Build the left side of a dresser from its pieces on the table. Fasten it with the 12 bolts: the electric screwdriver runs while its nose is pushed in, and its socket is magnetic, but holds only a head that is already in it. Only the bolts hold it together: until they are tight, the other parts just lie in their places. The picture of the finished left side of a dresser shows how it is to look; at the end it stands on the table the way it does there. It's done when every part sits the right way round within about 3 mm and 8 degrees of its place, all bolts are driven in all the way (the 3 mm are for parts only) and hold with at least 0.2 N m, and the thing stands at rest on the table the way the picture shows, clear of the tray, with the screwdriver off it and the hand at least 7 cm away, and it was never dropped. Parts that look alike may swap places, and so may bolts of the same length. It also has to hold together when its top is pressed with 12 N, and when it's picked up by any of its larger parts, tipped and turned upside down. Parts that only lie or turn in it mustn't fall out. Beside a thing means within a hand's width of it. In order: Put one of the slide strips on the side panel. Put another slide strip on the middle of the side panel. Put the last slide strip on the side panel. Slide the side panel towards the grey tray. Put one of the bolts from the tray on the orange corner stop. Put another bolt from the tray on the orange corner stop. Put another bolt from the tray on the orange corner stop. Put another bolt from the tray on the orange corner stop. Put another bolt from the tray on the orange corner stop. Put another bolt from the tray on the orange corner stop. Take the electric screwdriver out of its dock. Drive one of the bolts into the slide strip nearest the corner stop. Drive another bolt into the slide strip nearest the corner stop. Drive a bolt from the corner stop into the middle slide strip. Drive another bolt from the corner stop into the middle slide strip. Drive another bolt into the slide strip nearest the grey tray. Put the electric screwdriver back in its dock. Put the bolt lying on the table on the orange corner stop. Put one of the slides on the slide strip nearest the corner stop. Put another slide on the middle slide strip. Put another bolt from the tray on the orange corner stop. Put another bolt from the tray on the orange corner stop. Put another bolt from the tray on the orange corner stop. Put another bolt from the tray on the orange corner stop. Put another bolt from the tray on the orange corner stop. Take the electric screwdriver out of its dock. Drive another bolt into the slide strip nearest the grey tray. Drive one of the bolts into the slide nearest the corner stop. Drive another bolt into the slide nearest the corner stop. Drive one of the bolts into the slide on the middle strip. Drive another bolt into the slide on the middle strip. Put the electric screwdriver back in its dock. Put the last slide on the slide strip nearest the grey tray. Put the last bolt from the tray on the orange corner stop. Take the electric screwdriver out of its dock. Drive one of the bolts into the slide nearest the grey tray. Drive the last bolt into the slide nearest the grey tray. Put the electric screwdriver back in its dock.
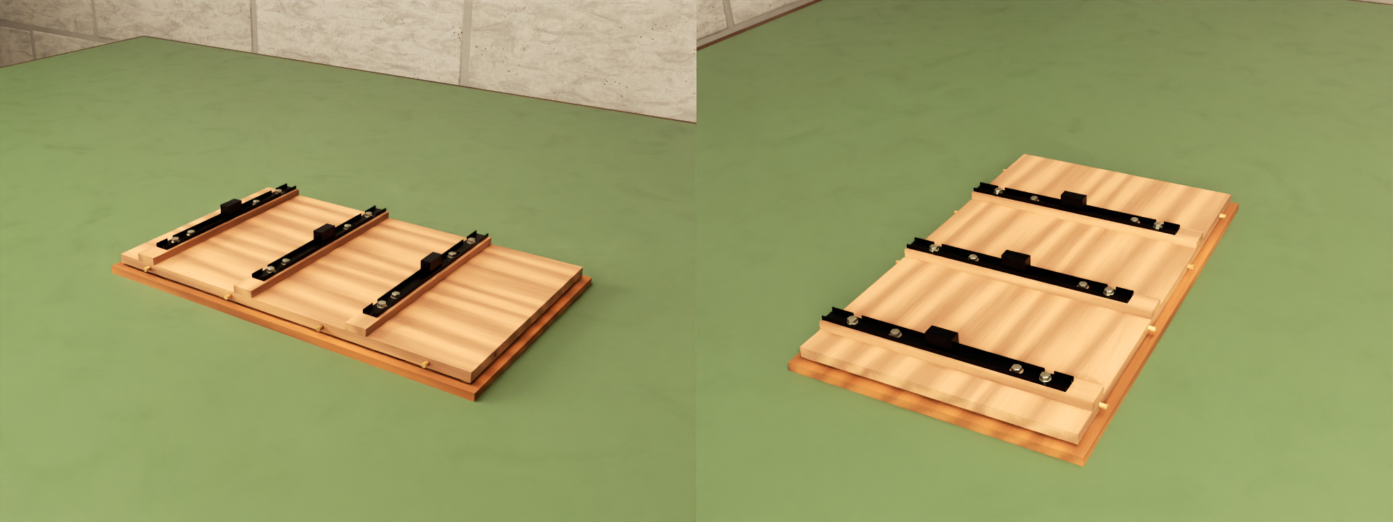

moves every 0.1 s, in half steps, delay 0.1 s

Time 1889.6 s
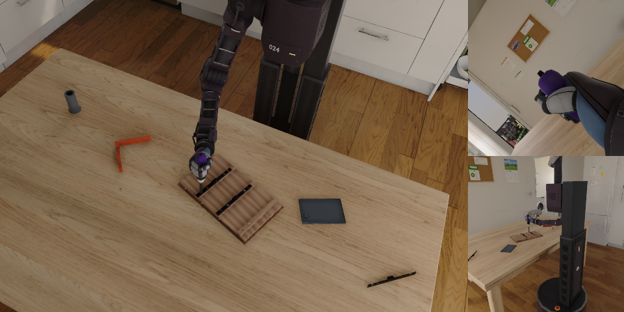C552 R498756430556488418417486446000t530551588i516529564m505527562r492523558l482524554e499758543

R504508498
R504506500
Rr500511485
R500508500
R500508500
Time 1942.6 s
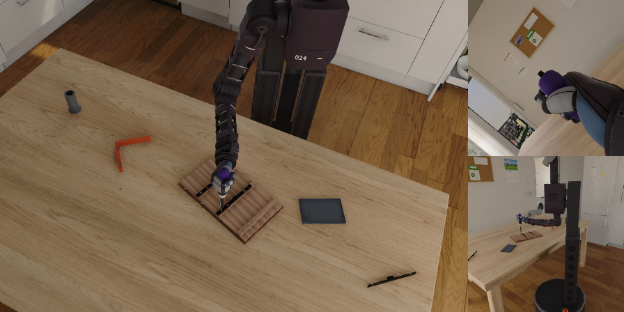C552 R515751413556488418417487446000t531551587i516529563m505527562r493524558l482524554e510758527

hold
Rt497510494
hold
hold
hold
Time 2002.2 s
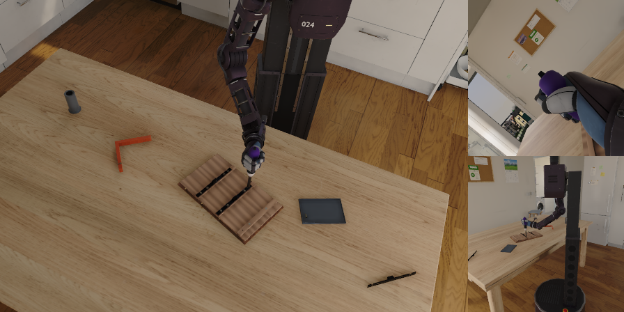C552 R538754437555489418417488446000t531552587i516529563m505527562r493524558l482524554e513728535

R504508498m500512486
R504510498
hold
R502504498r498511485
R502504498
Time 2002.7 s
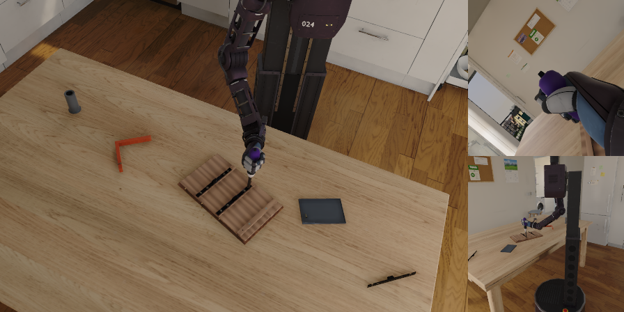C552 R539755437556490417417487446000t531552587i516529563m505527562r493524558l482524554e514729534

hold
R502506498m499512486l501509485
hold
hold
R504504498
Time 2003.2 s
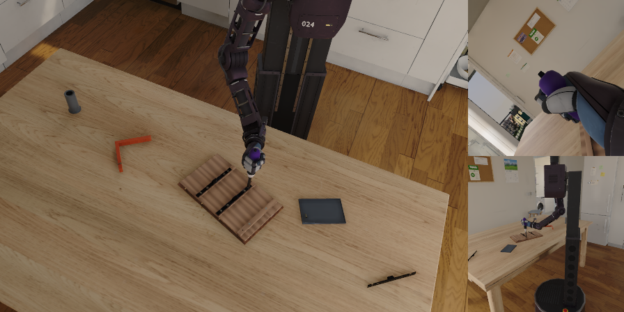C552 R539755436556490417417487446000t531552587i516529563m504527562r492523558l482524554e514729534

R504506500r499511485
hold
R502504502i500509479
hold
R500506500
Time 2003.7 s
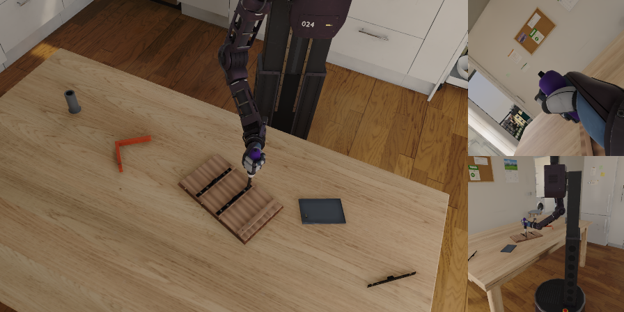C552 R539755437556491417417487446000t531552587i516529563m504527562r493524558l482524554e514729534

R500506500m500512485
hold
R500504498
R500506498m501512486
hold
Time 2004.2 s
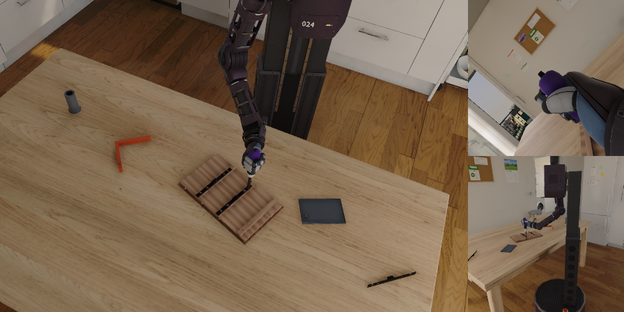C552 R539756437556490417417487446000t531552587i516529563m504527562r493523558l482524554e514729534

R502506500i501509479
hold
Rr500511485
hold
R502504500
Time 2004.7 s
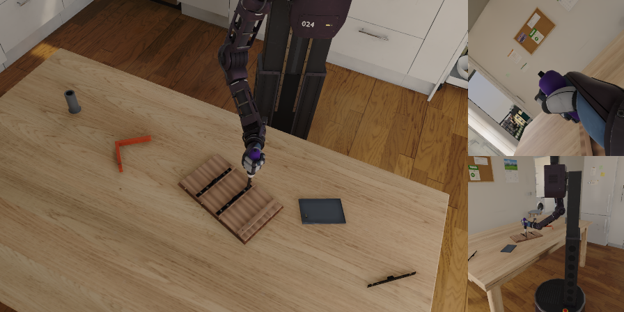C552 R539756437556491417417487446000t531552587i516529563m505527562r493524558l482524554e514729534

hold
Rm499512485
R502506500r499511485
hold
hold
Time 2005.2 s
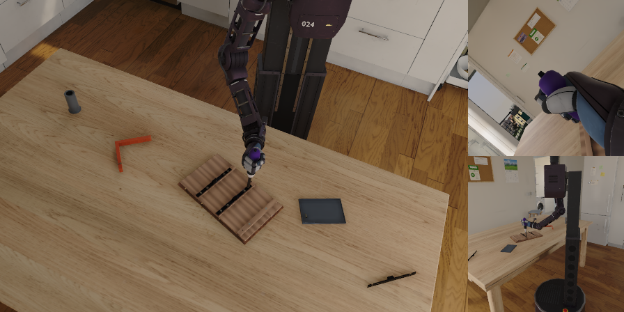C552 R539756437556491417417487446000t531552587i516529563m504527562r493524558l482524554e514729534

hold
hold
Rr498511485
hold
hold
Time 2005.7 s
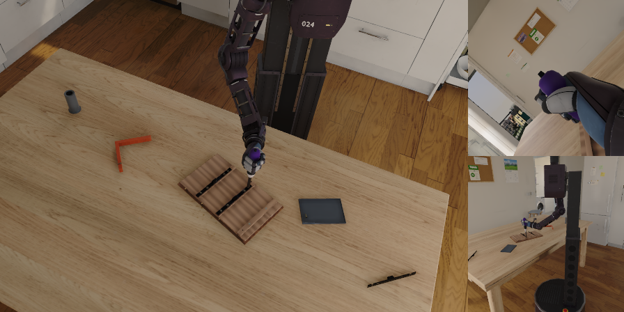C552 R539756437556491417417487446000t531552587i516529563m504527562r493524558l482524554e514729534

hold
Rm500512486
hold
hold
hold
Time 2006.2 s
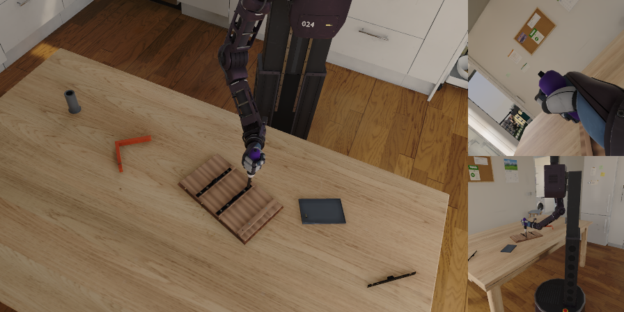C552 R539756437556491417417487446000t531552587i516529563m504527562r492523558l482524554e514729534

hold
Rr499511485
hold
hold
Rm501512485
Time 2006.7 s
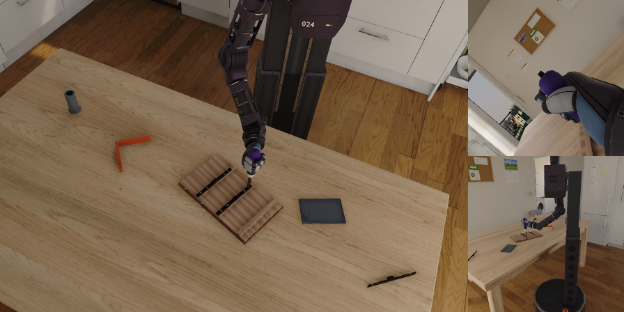C552 R539756437556491417417487446000t531552587i516529563m504527562r493524558l482524554e514729534

hold
hold
hold
R502506498
hold
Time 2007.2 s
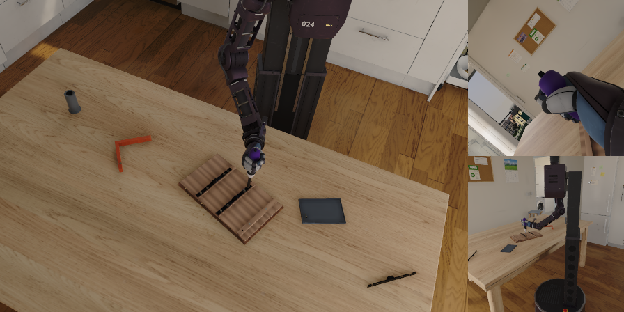C552 R539756437556491417417487446000t531552587i516529563m505527562r493523558l482524554e514729534

Rm500512486
hold
hold
hold
Rm499512485
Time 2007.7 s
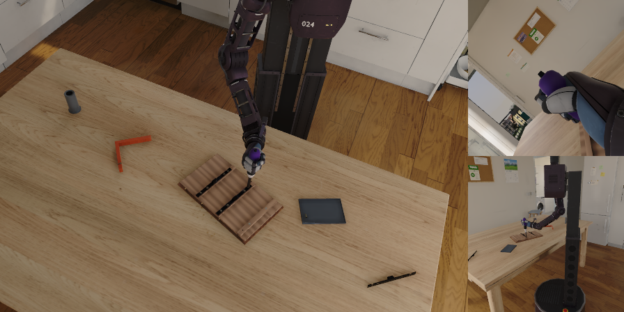C552 R539756436556491417417487446000t531552587i516529563m505527562r493523558l482524554e514729534

Rr500511485
hold
hold
hold
Re543506513
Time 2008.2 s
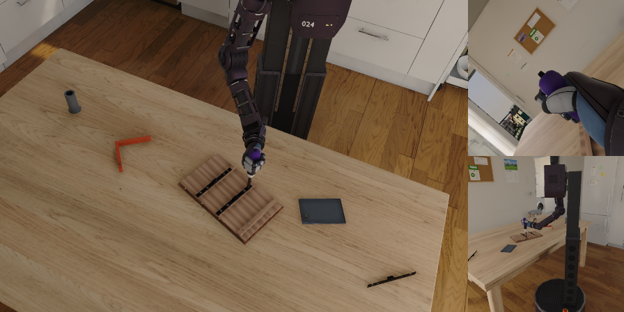C552 R539756436556491417417487446000t531552587i516529563m504527562r493524558l482524554e514729534

Rr499511485
Rt499510494
hold
hold
hold
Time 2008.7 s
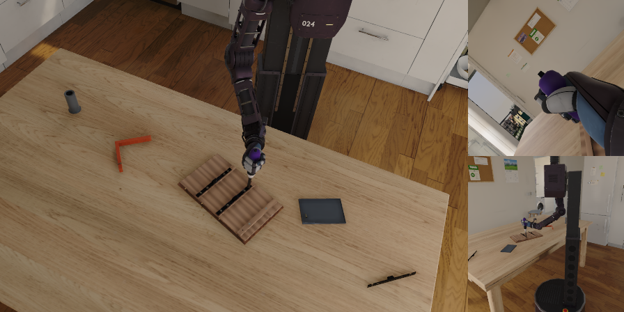C552 R539756436556490418417487446000t531552587i516529563m504527562r493524558l482524554e519729536

Rr498511485
hold
Rt498510494m500512486
hold
hold
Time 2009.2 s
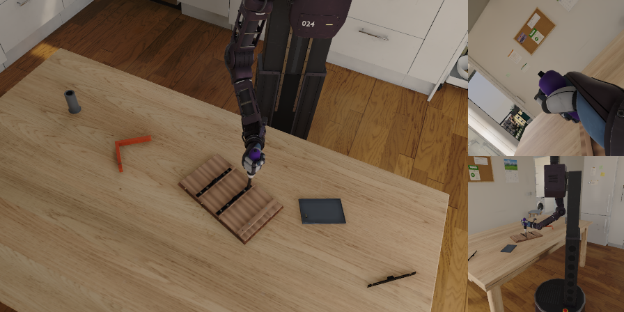C552 R539756436556490417417487446000t531552587i516529563m504527562r493523558l482524554e519729536

hold
R502504500t497510494
R502498500
R502494500
R502490500
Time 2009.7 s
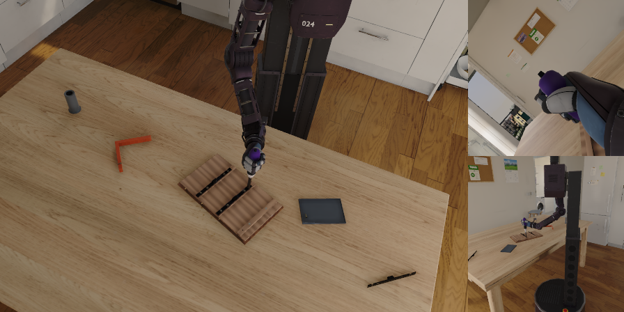C552 R539755436556490418417487446000t531552587i516529563m504527562r492523558l482524554e519729536

R502486500
R502482500
R504486500m501512485
R502492500r499511485
R502496500
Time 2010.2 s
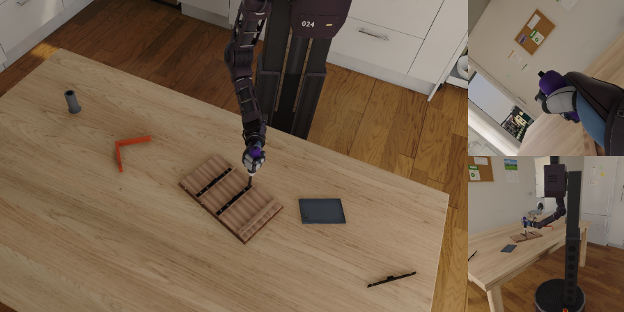C552 R539753436555489418417488446000t531552587i516529563m505527562r492523558l482524554e519729538

hold
Ri501509479
hold
hold
Rm500512485
Rr500511485
hold
hold
Rm499512486
hold
hold
Rr499511484
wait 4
Rr498511485
hold
R498500500m500512485
hold
hold
R502498500
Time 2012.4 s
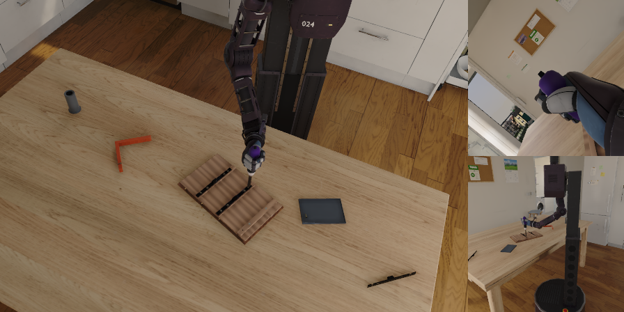C552 R538752437555489417417488446000t531552587i516529563m504527562r492523558l482524554e519729538

R502498500r499511485
hold
Rm501512485
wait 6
Rm500512486
hold
hold
hold
hold
Rm499512485r500511485
hold
R502500500
R502504500
R502506500
R502508500r499511485
R502510500
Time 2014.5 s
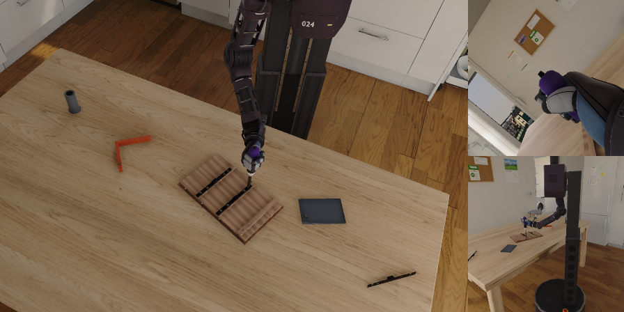C552 R538753437555489417417488446000t531552587i516529563m504527562r493523558l482524554e519729538

R502510500
R502508500l502510485
R502508500m500512486
R504508498
R504510498
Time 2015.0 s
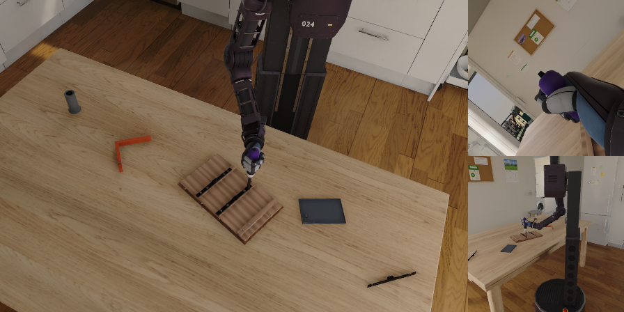C552 R538755437555489418417488446000t531552587i516529563m504527562r493523558l482524554e519729536

hold
R502506498r498511485
hold
R502504498
R502506498l501509485
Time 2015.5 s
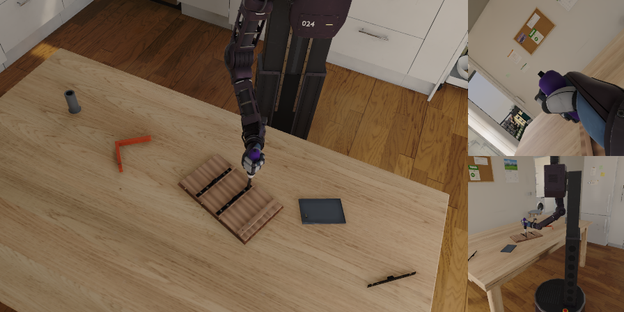C552 R539756436556490417417487446000t531552587i516529563m504527562r492523558l482524554e519729536

Rm501512485
R504506500
hold
R502506502
hold
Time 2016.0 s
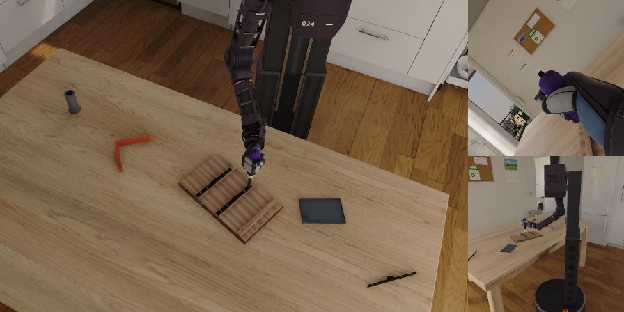C552 R539756436556490417417487446000t531552587i516529563m505527562r492523558l482524554e519729536

hold
R500506500m500512486
hold
Rr499512486
R500506498m499512485
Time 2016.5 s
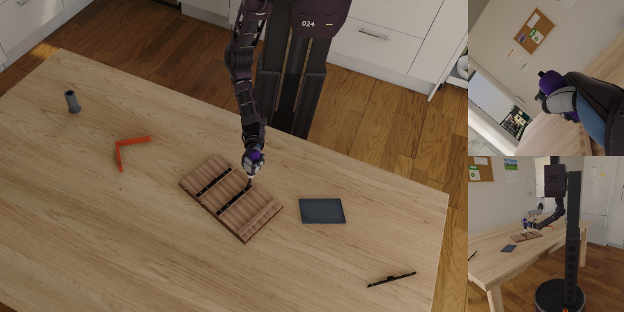C552 R539756436556490417417487446000t531552587i516529563m505527562r492523558l482524554e519729536

hold
R502506500
hold
Rr499511485
hold
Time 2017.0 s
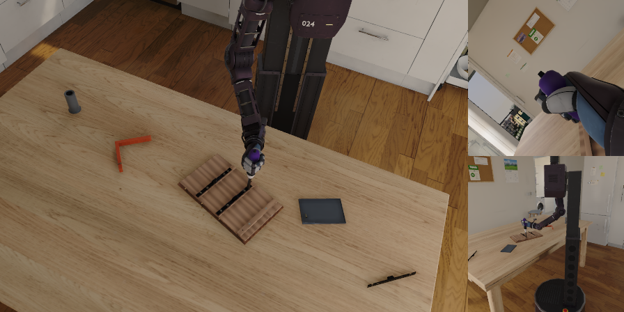C552 R539757436556490417417488446000t531552587i516529563m504527562r493524558l482524554e519729536

hold
R502506500
hold
hold
hold
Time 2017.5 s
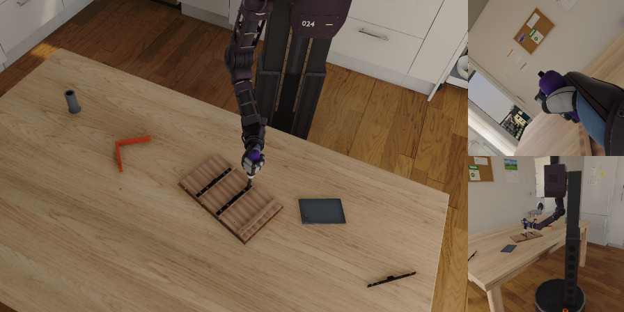C552 R539757436556490417417487446000t531552587i516529563m504527562r493524558l482524554e519729535

hold
R502506500
Rm500512486l501509486
hold
hold
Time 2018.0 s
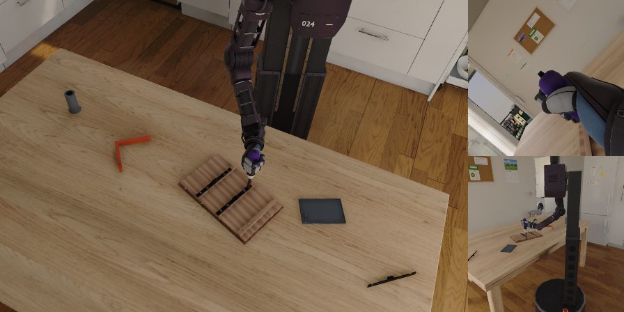C552 R539757436556490418417487445000t531552587i516529563m504527562r493524558l482524554e519729535

R502506500i500509479
hold
hold
hold
hold
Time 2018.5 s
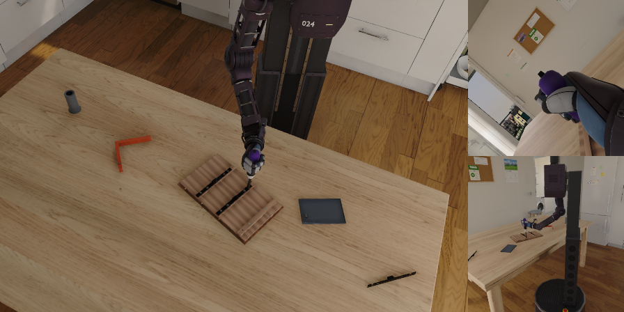C552 R539757436556490417417487446000t531552587i516529563m504527562r493524558l482524554e519729535

hold
R502508500
hold
R502506500
hold
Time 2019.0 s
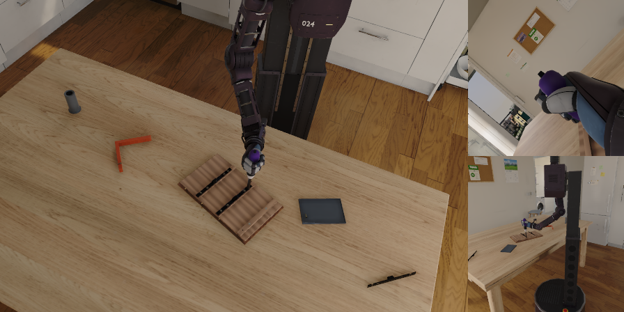C552 R539757436556490417417487446000t531552587i516529563m504527562r493524558l482524554e519729535

hold
Ri501509479
hold
hold
hold
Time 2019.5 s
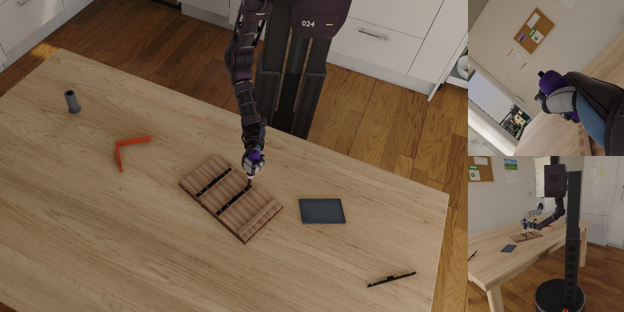C552 R539757436556490417417487446000t531552587i516529563m504527562r493524558l482524554e519729535

Rm501512486
hold
hold
hold
hold
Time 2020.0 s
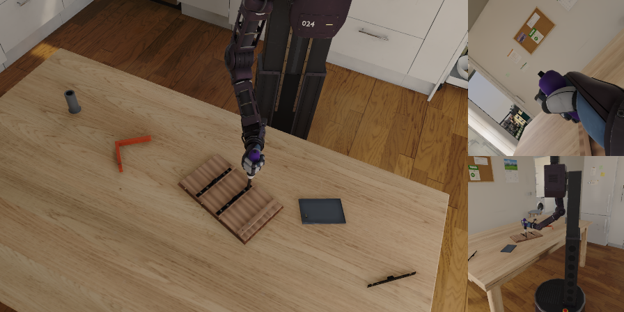C552 R539757436556490417417487446000t531552587i516529563m505527562r493524558l482524554e519729535

R502508500m500512485
hold
hold
Rm499512486
hold
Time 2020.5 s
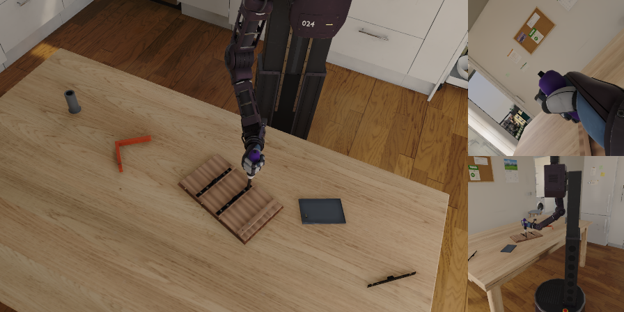C552 R539757436556490417417487446000t531552587i516529563m505527562r493524558l482524554e519729535

Re512504501
R500506500
hold
hold
hold
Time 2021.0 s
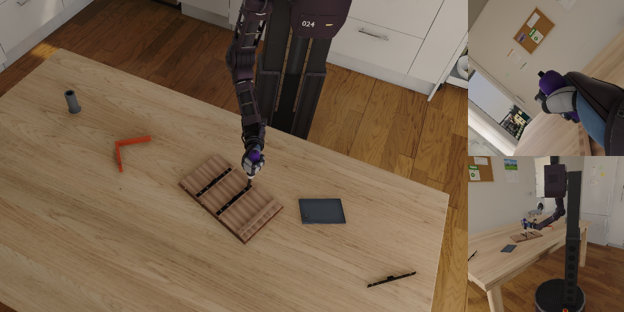C552 R539757436556490417417487446000t531552587i516529563m504527562r493524558l482524554e520730536

Rm500512485
hold
hold
hold
hold
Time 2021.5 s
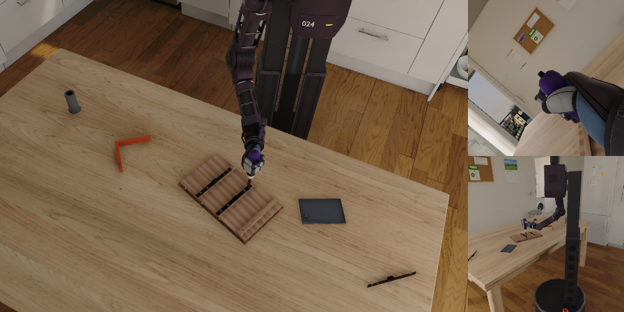C552 R539757436556490417417488446000t531552587i516529563m505527562r493524558l482524554e521730536

R502506500
hold
hold
hold
R500506502498500498500l500509485
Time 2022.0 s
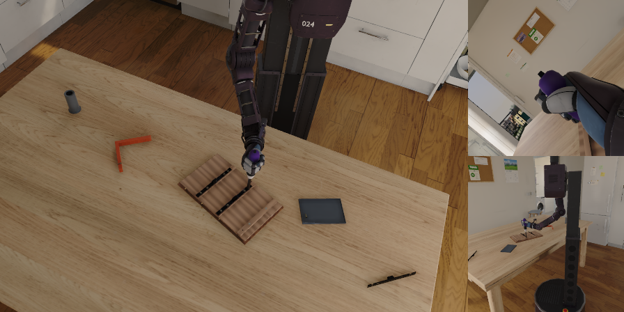C552 R539757436556490417417487446000t531552587i516529563m505527562r493524558l482524554e521730536

R483498511493500485500
R460490521486500471500
R446490526483500461500
R440496528481500458500
R442504528481500458500l501509486
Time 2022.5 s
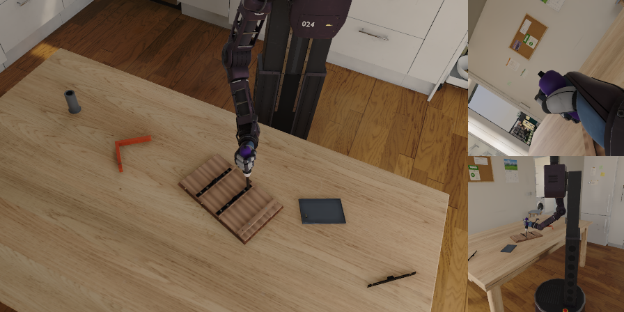C552 R531755440552474419416498446000t531552587i516529563m505527562r493524558l481524554e517729536

R446506526483500461500
R463502517488500473500
R483496507
R498488502
R502482502
